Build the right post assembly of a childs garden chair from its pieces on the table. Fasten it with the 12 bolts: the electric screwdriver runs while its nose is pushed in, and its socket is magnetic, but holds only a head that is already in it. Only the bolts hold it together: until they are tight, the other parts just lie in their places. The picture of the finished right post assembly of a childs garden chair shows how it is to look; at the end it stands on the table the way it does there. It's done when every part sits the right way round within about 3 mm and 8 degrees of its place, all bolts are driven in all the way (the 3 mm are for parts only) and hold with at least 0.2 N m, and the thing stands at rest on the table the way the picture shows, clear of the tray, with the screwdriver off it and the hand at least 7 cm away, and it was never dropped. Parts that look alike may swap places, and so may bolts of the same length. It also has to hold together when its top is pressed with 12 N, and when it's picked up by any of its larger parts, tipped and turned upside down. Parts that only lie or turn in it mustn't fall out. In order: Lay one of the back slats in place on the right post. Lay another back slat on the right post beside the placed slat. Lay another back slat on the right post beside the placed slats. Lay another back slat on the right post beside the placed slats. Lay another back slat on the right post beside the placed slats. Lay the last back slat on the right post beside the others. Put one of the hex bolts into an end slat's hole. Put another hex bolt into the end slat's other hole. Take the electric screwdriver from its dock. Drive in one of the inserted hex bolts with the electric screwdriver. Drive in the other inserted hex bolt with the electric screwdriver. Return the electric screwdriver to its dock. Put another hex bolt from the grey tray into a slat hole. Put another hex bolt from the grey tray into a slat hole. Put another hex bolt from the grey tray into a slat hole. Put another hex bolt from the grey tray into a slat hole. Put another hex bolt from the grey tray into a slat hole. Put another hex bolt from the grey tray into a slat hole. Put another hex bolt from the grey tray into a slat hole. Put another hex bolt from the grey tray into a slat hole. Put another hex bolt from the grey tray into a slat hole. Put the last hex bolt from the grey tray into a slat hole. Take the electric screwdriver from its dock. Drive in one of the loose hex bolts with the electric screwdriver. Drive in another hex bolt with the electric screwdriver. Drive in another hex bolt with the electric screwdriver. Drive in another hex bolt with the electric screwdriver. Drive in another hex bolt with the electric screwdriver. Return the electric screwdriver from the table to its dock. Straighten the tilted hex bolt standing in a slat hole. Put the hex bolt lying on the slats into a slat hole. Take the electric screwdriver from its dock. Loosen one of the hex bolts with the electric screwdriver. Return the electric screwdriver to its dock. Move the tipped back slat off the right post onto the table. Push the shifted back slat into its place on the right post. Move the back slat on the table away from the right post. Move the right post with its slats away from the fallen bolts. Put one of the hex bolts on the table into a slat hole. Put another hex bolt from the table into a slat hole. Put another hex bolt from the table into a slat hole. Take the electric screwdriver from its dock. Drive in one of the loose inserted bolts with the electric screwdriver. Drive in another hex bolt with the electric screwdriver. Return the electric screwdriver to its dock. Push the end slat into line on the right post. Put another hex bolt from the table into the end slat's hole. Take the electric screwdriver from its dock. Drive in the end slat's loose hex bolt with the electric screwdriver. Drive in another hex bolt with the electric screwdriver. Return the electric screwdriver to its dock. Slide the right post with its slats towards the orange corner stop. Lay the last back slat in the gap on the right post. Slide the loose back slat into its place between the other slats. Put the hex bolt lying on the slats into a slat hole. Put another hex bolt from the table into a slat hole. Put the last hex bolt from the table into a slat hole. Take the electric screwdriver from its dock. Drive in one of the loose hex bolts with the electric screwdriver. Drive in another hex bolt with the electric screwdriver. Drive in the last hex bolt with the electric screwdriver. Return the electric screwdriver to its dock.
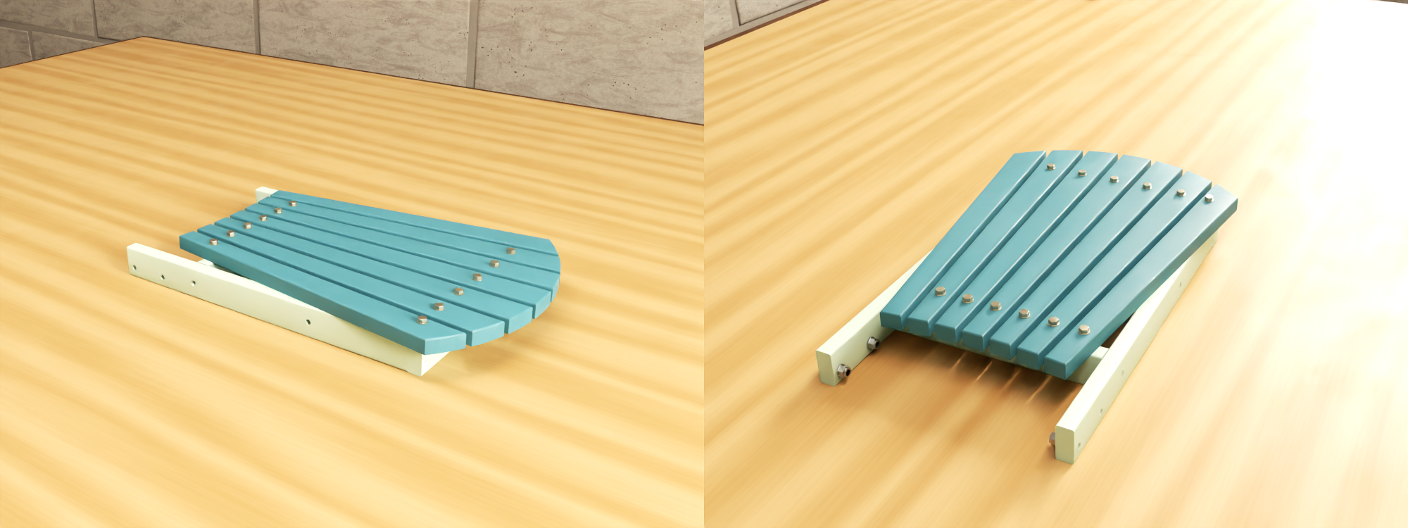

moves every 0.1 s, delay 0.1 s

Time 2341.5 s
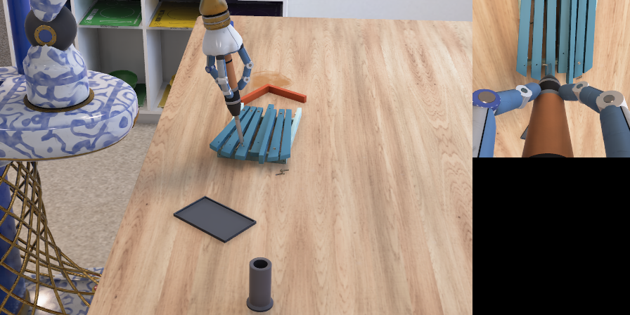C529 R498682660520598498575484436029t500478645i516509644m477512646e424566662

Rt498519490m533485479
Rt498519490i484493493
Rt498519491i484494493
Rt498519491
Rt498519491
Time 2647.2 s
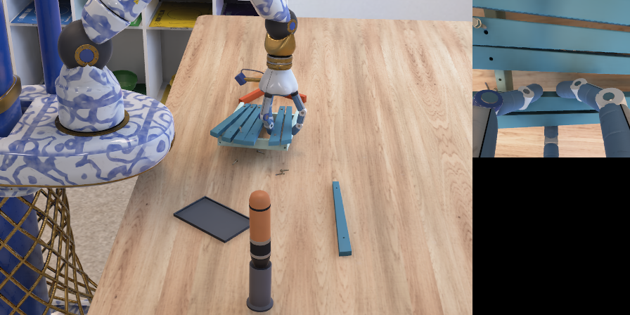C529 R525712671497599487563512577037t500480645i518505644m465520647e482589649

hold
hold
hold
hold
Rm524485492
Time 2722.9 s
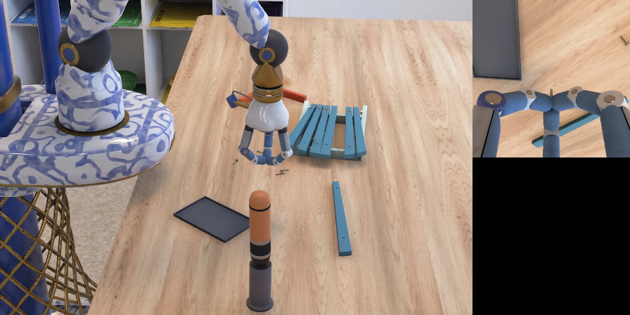C529 R517700602499600500594501534000t500493632i507504633m493504632e464576612

R503497475500508500500
R503498480500507499500
R502499483499506499500
R501499490
hold
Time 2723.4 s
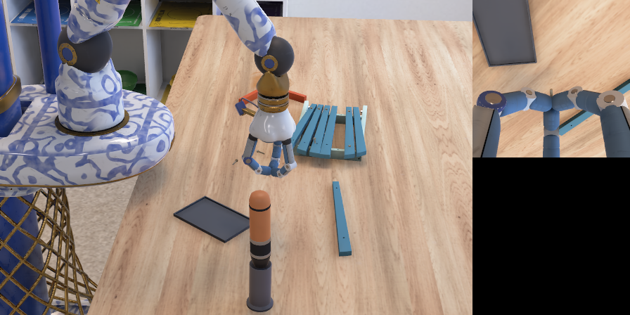C529 R519699590500600500598500521000t500493632i507504633m493504632e465578609

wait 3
Rm504498498
hold
Ri493496495 B501504500
B503511500
B504519500
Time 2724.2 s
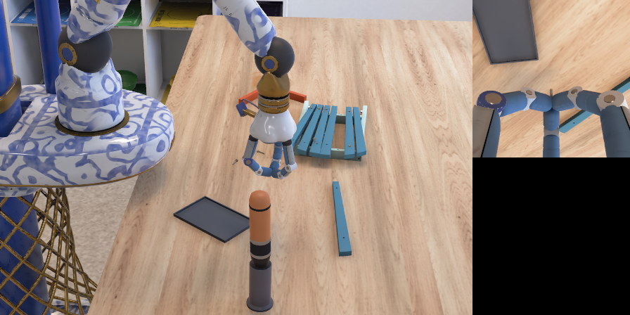C529 R519699591500600500598500521000t500493632i507504633m493504632e465578609

R500500501 B505525500
B507531500
B509538500
B510544500
B511550500
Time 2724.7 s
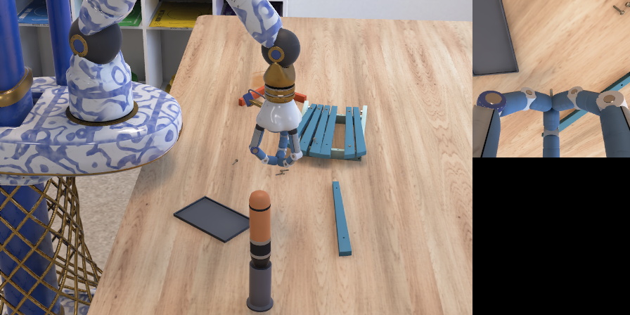C529 R524699607500600500598500521000t500493632i507504633m493504632e470578628

B512554500
B514558499
B514562499
B515565500
B515568500
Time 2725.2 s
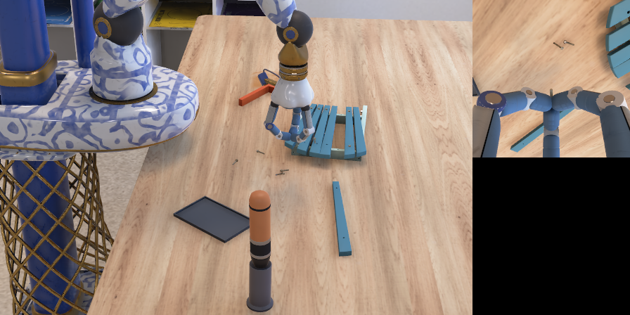C529 R532699632500600500598500521000t500493632i507504633m493504632e477578651

B516569500
B516570500
B516569500
Ri493496494 B515569499
B515567499
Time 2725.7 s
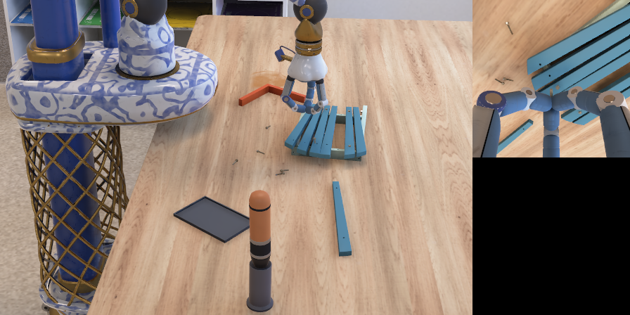C529 R543699671500600499598500521000t500493632i507504633m493504632e490578693

B515565500
B514563500
B513559500
B512554500
R500500499501500500500 B512549500
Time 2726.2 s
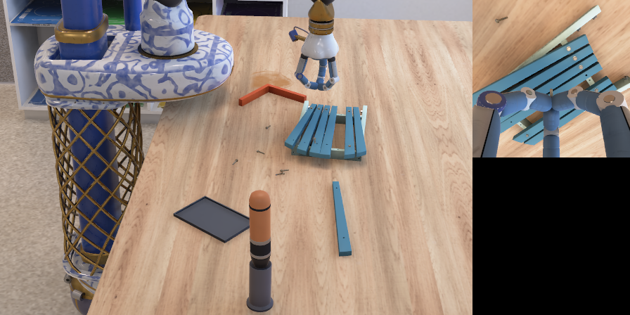C529 R552699700500600499598500521000t500493632i507504633m493504632e498578719

Rt500505496 B510544500
B509538500
B507531500
B506525500
B504518500
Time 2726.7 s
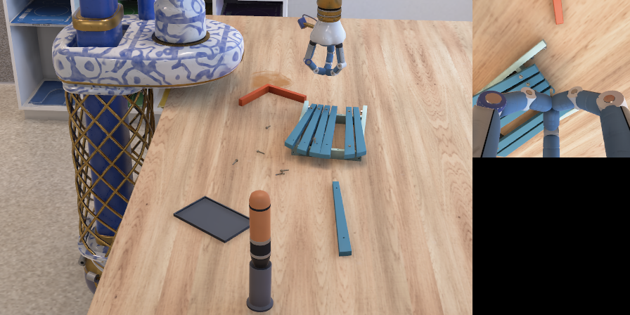C529 R559699722500600500598500521000t500493632i507504633m493504632e505578740

B502511500
hold
Rm504498499
hold
hold
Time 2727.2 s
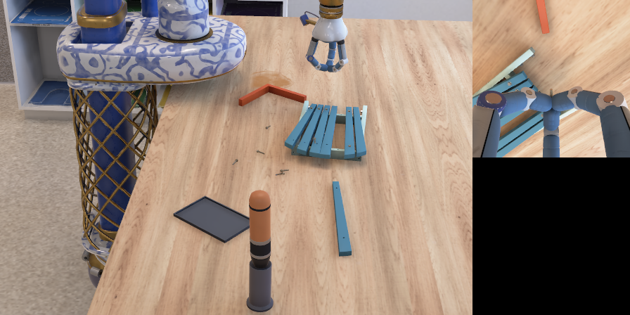C529 R560699726500600500598500521000t500493632i507504633m493504632e506578745

hold
Ri493495494
hold
hold
hold
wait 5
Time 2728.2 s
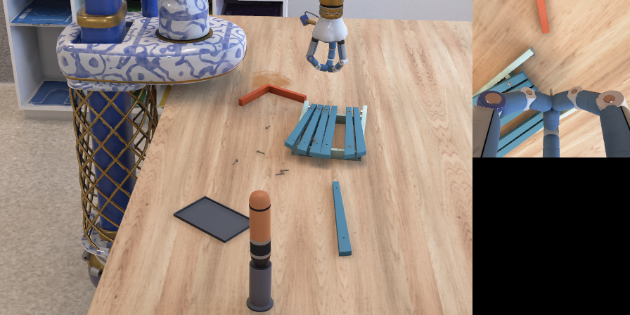C529 R560699726500600500598500521000t500493632i507504633m493504633e506578745

R500497499m503498498
R500491498
R502488492500502500500m503499499
R505492480499506500500t500504497i494496495
R509500468498513500500
R512507459496520500500
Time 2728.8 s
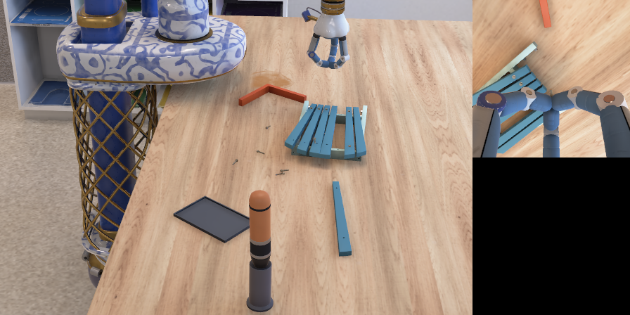C529 R562695721500600499599500515000t500493632i507504633m493504632e506579743

R512512455495526500500
R513515452494529499500
R513515452494529499500m502499499
R513514454494527498500
R512514458494525498500
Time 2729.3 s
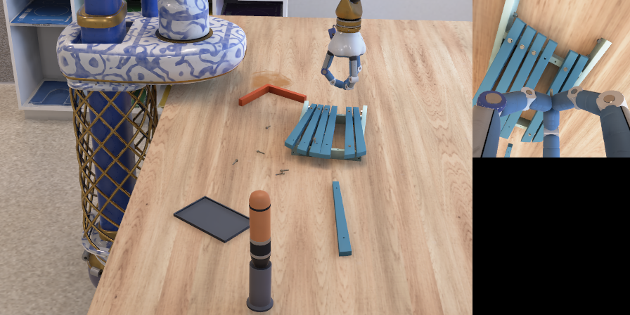C529 R569701700498600493596500473000t500493632i507504633m493504633e515588738

R510514463494522498500
R509515469495517498500
R507516475497509498500
R505517482499503499500
R502516488
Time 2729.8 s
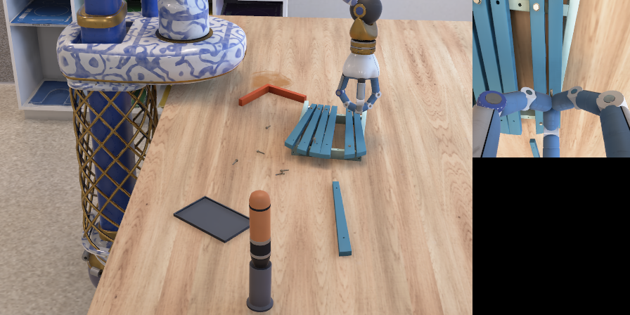C529 R575710681498599487581494442000t500493632i507504633m493504632e525602731

R502514494
hold
hold
hold
hold
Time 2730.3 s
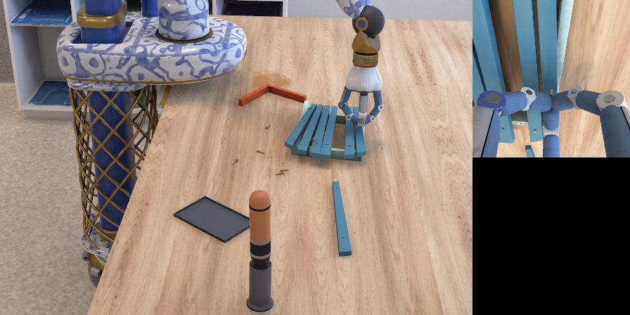C529 R576714678498599486581494442000t500493632i507504633m493504632e526605730

R500500500
hold
hold
Ri494496494
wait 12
R498501500
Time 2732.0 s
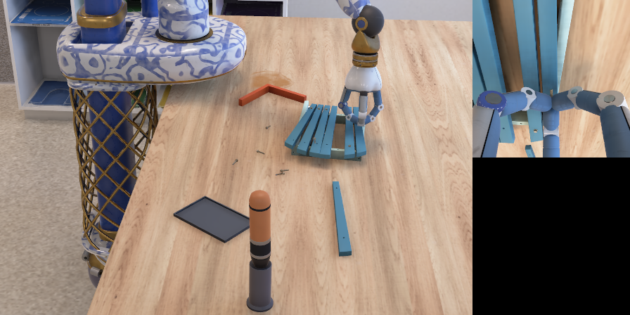C529 R576714678498599486581494442000t500493632i507504633m493504632e526605730

R494505501500499500500
R492507502
R493506502500499500500
R496504501
R497503501
